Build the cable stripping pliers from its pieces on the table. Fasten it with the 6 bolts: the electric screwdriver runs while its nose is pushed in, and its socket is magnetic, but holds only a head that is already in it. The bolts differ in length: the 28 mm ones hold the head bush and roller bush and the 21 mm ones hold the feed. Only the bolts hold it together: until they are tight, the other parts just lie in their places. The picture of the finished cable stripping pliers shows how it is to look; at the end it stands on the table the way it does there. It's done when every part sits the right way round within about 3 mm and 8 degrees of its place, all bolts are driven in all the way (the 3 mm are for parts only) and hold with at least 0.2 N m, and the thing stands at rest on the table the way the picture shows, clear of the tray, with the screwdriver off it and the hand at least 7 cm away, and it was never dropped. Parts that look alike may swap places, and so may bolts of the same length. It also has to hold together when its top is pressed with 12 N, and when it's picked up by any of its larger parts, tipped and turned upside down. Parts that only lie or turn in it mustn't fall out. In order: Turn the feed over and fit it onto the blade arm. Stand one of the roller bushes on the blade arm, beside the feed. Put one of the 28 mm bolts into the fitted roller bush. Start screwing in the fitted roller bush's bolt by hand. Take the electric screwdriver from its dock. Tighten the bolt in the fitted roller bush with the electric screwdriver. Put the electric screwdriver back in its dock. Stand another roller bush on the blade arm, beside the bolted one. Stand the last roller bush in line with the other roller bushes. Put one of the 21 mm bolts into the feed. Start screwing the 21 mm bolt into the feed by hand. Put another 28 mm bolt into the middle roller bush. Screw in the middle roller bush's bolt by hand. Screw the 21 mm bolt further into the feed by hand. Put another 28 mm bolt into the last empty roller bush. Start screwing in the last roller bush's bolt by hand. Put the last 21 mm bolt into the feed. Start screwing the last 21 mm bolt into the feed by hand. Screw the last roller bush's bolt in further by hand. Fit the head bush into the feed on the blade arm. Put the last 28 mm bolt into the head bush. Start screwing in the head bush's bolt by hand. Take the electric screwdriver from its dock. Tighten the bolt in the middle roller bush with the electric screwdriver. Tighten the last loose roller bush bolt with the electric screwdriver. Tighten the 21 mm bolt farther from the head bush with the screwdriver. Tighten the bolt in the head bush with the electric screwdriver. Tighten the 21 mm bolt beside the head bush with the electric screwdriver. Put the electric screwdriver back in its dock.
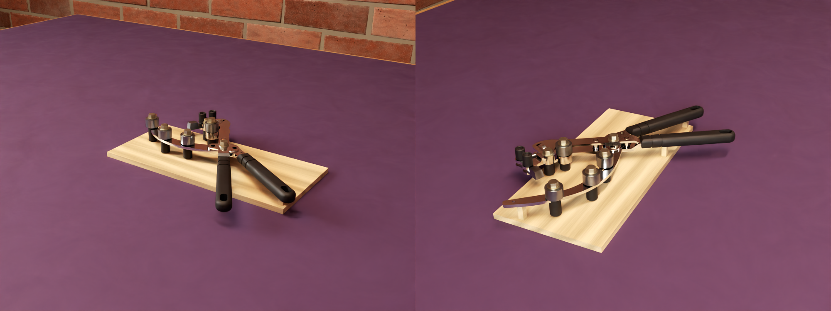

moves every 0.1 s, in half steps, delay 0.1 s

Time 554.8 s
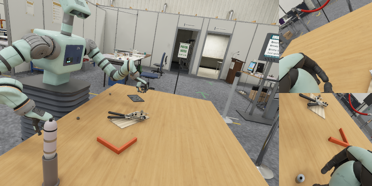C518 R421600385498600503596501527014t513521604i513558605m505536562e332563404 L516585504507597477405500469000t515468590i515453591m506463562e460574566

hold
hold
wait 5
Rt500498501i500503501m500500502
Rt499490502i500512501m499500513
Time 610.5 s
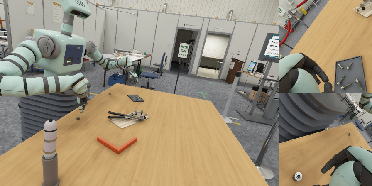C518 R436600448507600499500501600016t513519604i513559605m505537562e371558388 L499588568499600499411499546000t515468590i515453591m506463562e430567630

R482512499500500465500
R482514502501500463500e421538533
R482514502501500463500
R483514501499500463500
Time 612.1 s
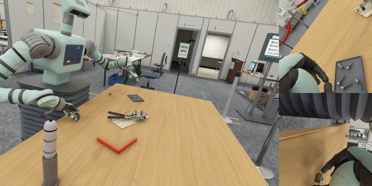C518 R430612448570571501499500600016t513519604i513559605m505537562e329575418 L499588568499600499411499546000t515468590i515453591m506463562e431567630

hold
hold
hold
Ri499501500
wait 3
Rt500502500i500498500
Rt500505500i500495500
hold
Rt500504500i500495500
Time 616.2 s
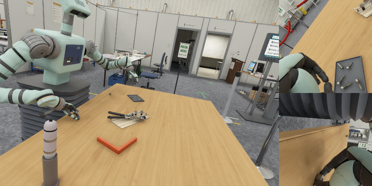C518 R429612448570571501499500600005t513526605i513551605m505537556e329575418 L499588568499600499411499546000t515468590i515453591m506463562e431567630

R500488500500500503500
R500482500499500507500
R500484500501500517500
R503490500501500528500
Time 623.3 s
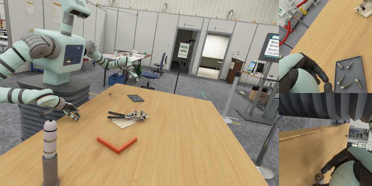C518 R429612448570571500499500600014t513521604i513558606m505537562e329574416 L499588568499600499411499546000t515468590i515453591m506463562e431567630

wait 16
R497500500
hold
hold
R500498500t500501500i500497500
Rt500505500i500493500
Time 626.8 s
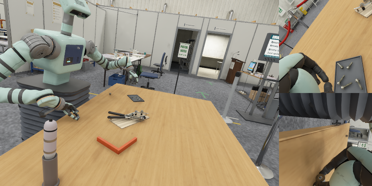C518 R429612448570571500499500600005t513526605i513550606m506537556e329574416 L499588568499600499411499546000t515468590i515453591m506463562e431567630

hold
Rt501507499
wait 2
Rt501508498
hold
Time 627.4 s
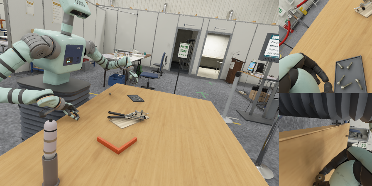C518 R429612448570571500499500600006t513525605i513550606m506537556e329574416 L499588568499600499411499546000t515468590i515453591m506463562e431567630

hold
hold
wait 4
R497496500
R499492499
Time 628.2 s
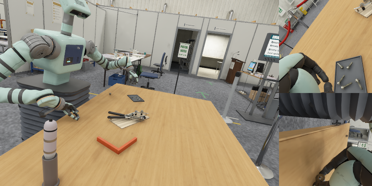C518 R429612448570571500499500600005t513526605i513550606m506537556e329574416 L499588568499600499411499546000t515468590i515453591m506463562e431567630

R500488500500502503500
R500484500500502508500e512498487
R501484501499500518500
R501490501500498530500
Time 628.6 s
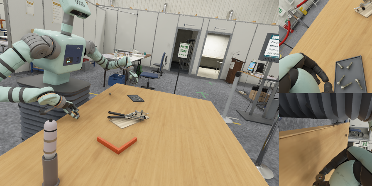C518 R430610448564576500500500600005t513526605i513550606m506537556e332573412 L499588568499600499411499546000t515468590i515453591m506463562e431567630

R503494500500500535500
R504494498500500535500
R504494501500500535500
R504494501500500538500
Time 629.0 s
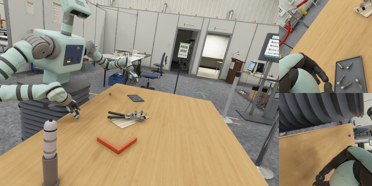C518 R430610448541591499500501600005t513526605i513550606m506537556e346568399 L499588568499600499411499546000t515468590i515453591m506463562e431567630

R504494501500500538500e575480460
R504494501500500535500
R504496498500498535500
R504496498500498538500
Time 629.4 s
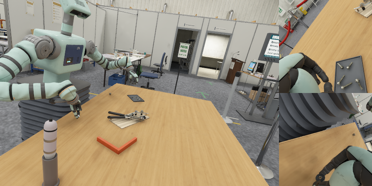C518 R431610448517598499500501600005t513526605i513550606m506537556e358564393 L499588568499600499411499546000t515468590i515453591m506463562e431567630

R506496500500500538500
R506498500500500535500
R504498501500500535500
R504496501499500537500
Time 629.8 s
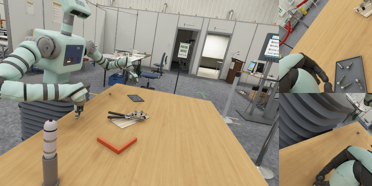C518 R431610448485599499499501600005t513526605i513550606m506537556e377560389 L499588568499600500411499546000t515468590i515453591m506463562e430567631

R504498501499500537500
R504498501500500535500
R504498501500500535500
R504500501500500535500
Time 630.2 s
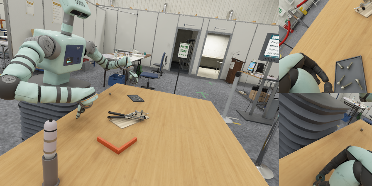C518 R432610448458591498498502600005t513526605i513550606m506537556e390559390 L499588568499600499411499546000t515468590i515453591m506463562e430567631

R504500501499500537500
R504500501499500537500
R503504500500500533500
R503506500500500527500
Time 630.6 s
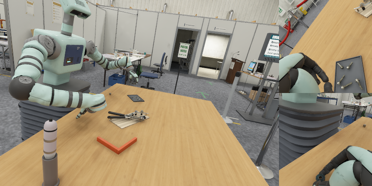C518 R432611448435576498498501600005t513526605i513550606m506537556e400559393 L499588568499600499411499546000t515468590i515453591m506463562e430567631

R501506499499500516500
R500508500
R499508501
R497504503500500500500t501506498i501494498
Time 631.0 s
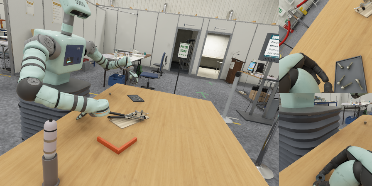C518 R432613448429571497498502600005t513526605i513550606m506537556e403561395 L499588568499600499411499546000t515468590i515453591m506463562e430567631

Rt500503499i500497499
Rt500499500i500501500
Rt500499500i500501500
Rt500498500i500502500
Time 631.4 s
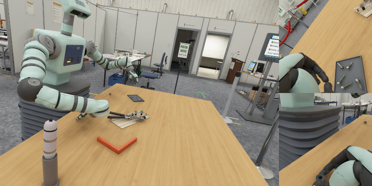C518 R432614448429570497498502600007t513524605i513551606m506537556e403561395 L499588568499600499411499546000t515468590i515453591m506463562e430567631

Rt500498500i500502500
Rt500496500i499505500
Rt500495500i500507500m500499503
Rt500497500i500505499m500499504
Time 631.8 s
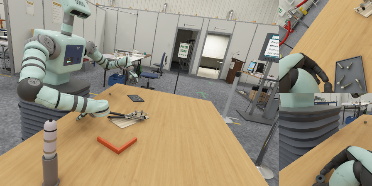C518 R432614448429570497498502600013t513521605i513555606m506537556e403561395 L499588568499600499411499546000t515468590i515453591m506463562e430567631

Rt500500499m500500504
Rt500501500m500500504
Rm500500502
Rm500500502
R499496499
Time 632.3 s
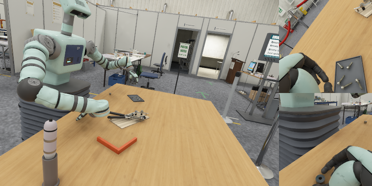C518 R432614448429570497498502600014t513520605i513558605m506536561e403561395 L499588568499600499411499546000t515468590i515453591m506463562e430567631

R499492499
R500484500
R499476501
R500474500500500492500
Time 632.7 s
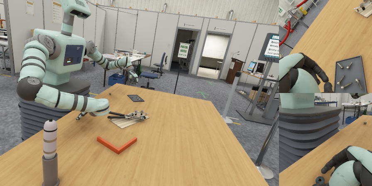C518 R432611448429571497498502600014t513521605i513558605m506536562e403559394 L499588568499600499411499546000t515468590i515453591m506463562e430567631

R501476499499500480500
R501478499500500473500e470498488
R501482499502500469500
R500484500502500466500
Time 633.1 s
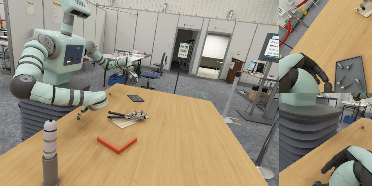C518 R434607448442581497498502600014t513521605i513558605m506537562e399558392 L499588568499600499411499546000t515468590i515453591m506463562e430567631

R500482500502500466500
R503482500502500466500
R504484501502500466500
R501484501500500465500
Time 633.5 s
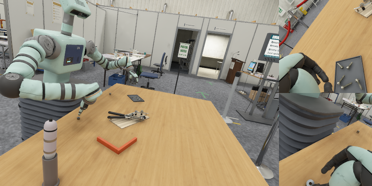C518 R435604448468595498499501600014t513521605i513558605m506536562e389557389 L499588568499600499411499546000t515468590i515453591m506463562e430567631

R500484500500500465500
R500484500502500466500
R500486500502500469500
R499490499501500479500
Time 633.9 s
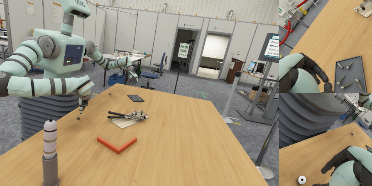C518 R437600448494600499499501600014t513521605i513558605m506537562e379556387 L499588568499600499411499546000t515468590i515453591m506463562e430567631

R499494499500500489500
R500496500500500494500
hold
hold
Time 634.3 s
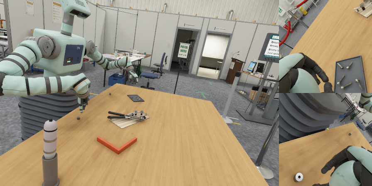C518 R437600448500600499499501600014t513521605i513558605m506537562e377557387 L499588568499600499411499546000t515468590i515453591m506463562e430567630

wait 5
Rt499496500i500505501m499500505
Rt499487501i500516502m499503519
Rt500476500i503522501m497527538
Rt500473498i506524498m499546537
Ri507517497m499548523
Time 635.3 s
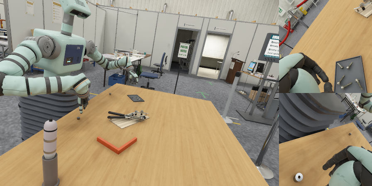C518 R437600448500600499499501600045t512505606i514576607m503547592e377557387 L499588568499600499411499546000t515468590i515453591m506463562e430567630

Rm503529506
Rm502514500
hold
hold
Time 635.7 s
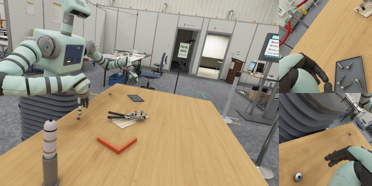C518 R437600448500600499499501600081t512490603i520589604m505587605e377557387 L499588568499600499411499546000t515468590i515453591m506463562e430567630

hold
Rm500501500
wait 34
Rt500510501i500495501m500495500
Rt500515501i500490501m500490500
R497498500t500515501i500488501m500488500
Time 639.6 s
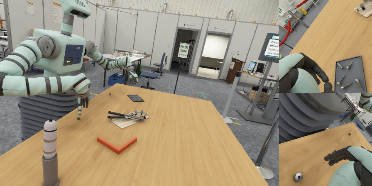C518 R437600448500600499499501600074t513498604i520584605m505585605e377557387 L499588568499600499411499546000t515468590i515453591m506463562e430567630

Rt500513500i500488500m500488500
Rt500513500i500489500m500488500
Rt500514500i500489500m500488500
Rt500507500i500489500m500488500
